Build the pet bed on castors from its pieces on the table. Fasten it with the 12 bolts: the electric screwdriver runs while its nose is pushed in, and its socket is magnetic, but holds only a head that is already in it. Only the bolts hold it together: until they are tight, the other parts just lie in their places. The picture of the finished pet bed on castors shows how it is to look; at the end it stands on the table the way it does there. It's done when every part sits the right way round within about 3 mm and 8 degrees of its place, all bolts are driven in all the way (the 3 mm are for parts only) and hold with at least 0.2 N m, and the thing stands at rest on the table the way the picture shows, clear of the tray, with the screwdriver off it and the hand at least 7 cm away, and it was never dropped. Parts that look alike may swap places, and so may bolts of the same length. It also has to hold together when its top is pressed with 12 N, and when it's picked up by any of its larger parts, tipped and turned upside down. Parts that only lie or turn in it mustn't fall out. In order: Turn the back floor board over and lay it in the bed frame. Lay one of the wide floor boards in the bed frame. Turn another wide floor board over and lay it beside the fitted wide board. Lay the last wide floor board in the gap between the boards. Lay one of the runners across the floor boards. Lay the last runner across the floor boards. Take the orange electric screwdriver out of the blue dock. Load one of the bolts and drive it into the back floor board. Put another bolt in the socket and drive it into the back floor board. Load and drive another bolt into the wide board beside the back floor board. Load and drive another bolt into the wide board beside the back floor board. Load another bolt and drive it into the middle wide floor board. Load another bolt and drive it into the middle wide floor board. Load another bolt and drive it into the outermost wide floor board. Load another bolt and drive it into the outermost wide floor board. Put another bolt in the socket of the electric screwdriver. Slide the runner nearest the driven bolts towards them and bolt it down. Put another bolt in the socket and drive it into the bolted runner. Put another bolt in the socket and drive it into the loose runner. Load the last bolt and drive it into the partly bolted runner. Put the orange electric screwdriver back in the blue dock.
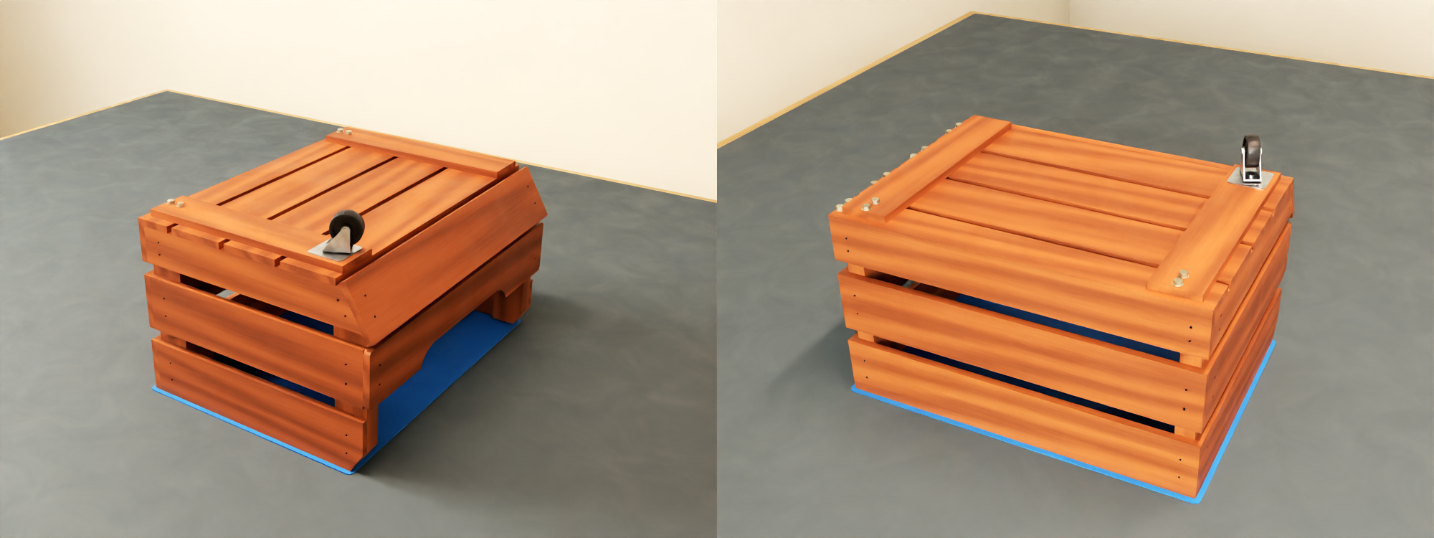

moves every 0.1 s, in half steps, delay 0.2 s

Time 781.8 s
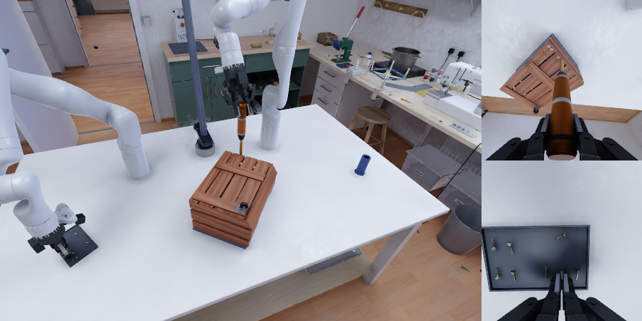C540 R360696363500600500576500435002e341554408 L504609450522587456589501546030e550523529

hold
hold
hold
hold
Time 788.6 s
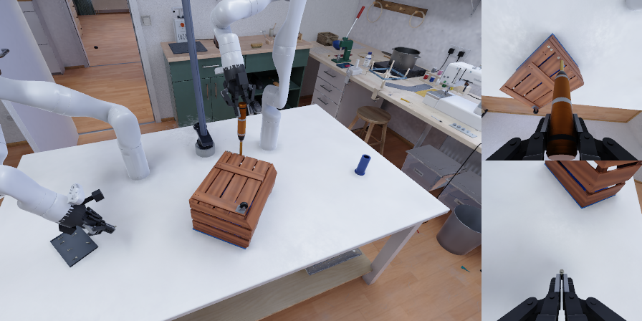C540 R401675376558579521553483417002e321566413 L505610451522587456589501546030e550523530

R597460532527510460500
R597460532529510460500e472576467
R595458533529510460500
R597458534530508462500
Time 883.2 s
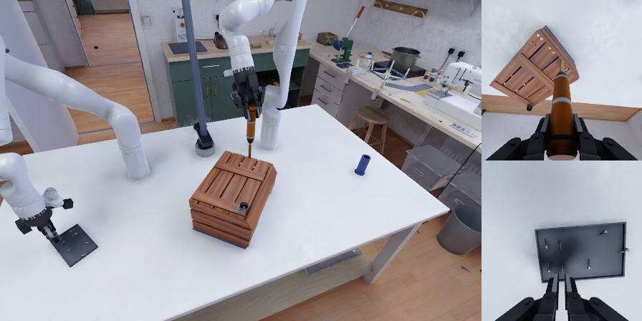C540 R346690375500600499572499430008e332549424 L513610447522587456589500546030e552524534

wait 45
R502496498
R505490493
R514474484
R522464479
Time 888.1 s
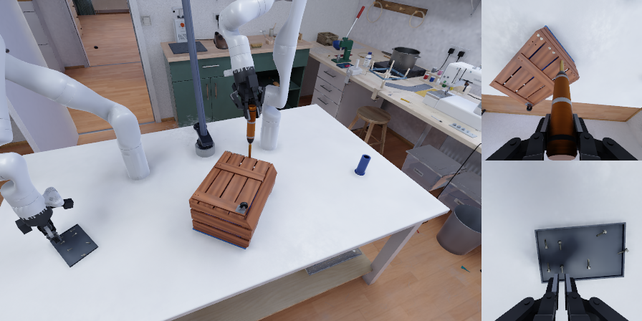C540 R347689374500600499572499430008e333549424 L513610447522587456589500546030e552524534

R525456475
R524462479502500500500
R514472484
R507486493
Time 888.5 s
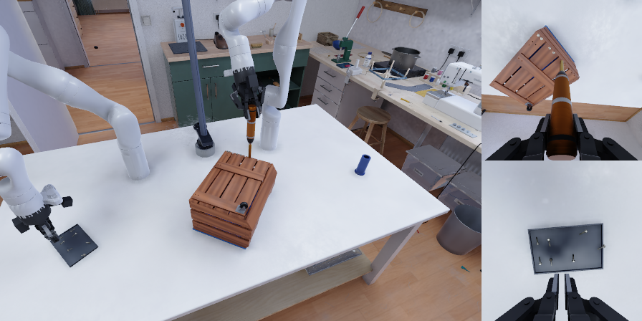C540 R351681369500600499572500431008e337546425 L513610447522587456589500546030e552524534

hold
hold
R500500500
hold
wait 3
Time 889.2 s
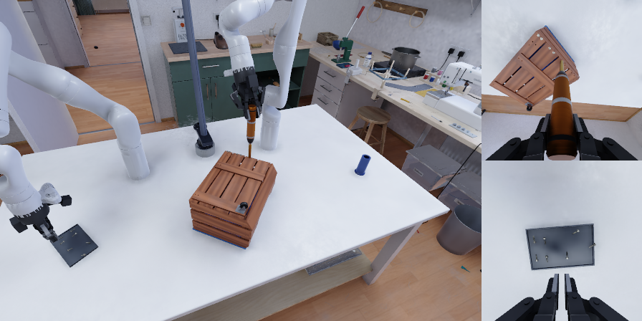C540 R352679368500600500572500431008e338545425 L513610447522587456589500546030e552524534

hold
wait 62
R498502500
R496508502
R489520511
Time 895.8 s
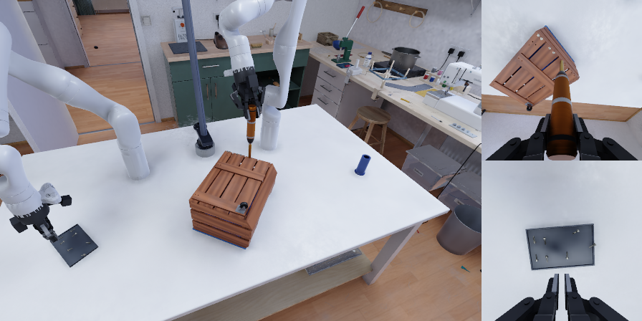C540 R352679368500600500572500431008e337545425 L513610447522587456589500546030e552524534

R480532519
R474540521
R477542523
R482534520
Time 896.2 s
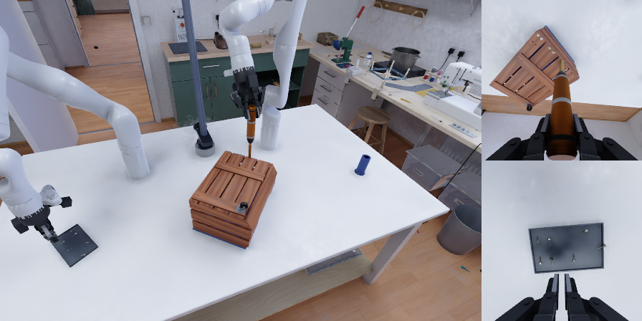C540 R349685372500600500572500431008e335548424 L513610447522587456589501546030e552524534

R489520511
R495508505
hold
hold
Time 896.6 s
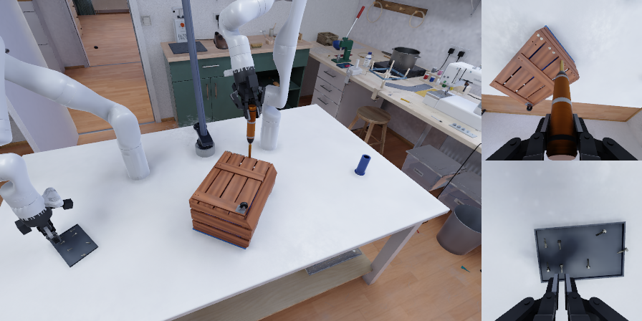C540 R346690375500600500572500430008e332550423 L513610447522587456589501546030e552524534

hold
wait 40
R500502500
R500506500500502500500
R502512500500504500500
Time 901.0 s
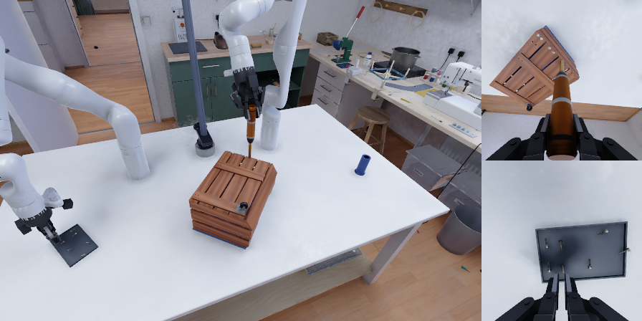C540 R346690375500600500572500431008e332550423 L513610447522587456589500546030e552524534

R502518498500506500500
R502520498500506500500
R500516500
R502510500
